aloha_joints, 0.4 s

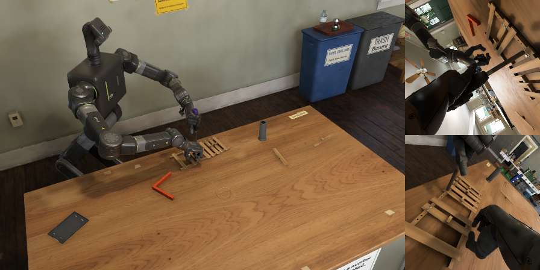R joints 75 41 -91 86 77 -40 -1, 547 -134 802, -1 0 -100, 68 74 0, 3, tips 18 34 106, 18 60 107, 6 43 75, -10 40 66, -21 39 59. L joints 49 33 -60 105 -147 27 120, 567 9 930, 95 -16 -28, 19 98 7, 0, tips 64 -96 79, 21 -30 73, 5 -27 62, -11 -26 58, -29 -45 74. Torso joints 277. Base. Camera 1017 -1468 2001, -24 77 -59, 96 27 -5
[0.852, 0.582, -1.051, 1.832, -2.574, 0.475, 2.097, 0.00, 0.064, -0.096, 0.079, 0.021, -0.030, 0.073, 0.005, -0.027, 0.062, -0.011, -0.026, 0.058, -0.029, -0.045, 0.074, 1.302, 0.714, -1.582, 1.506, 1.347, -0.694, -0.011, 0.03, 0.018, 0.034, 0.106, 0.018, 0.060, 0.107, 0.006, 0.043, 0.075, -0.010, 0.040, 0.066, -0.021, 0.039, 0.059, 0.277, 0.000, 0.000, 0.000]

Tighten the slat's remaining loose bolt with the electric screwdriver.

[0.858, 0.576, -1.053, 1.821, -2.568, 0.473, 2.092, 0.00, 0.064, -0.096, 0.080, 0.021, -0.030, 0.072, 0.005, -0.029, 0.062, -0.011, -0.026, 0.056, -0.029, -0.045, 0.074, 1.303, 0.714, -1.582, 1.506, 1.347, -0.694, -0.011, 0.04, 0.018, 0.034, 0.107, 0.018, 0.060, 0.108, 0.006, 0.043, 0.075, -0.010, 0.040, 0.065, -0.021, 0.039, 0.059, 0.277, 0.000, 0.000, 0.000]
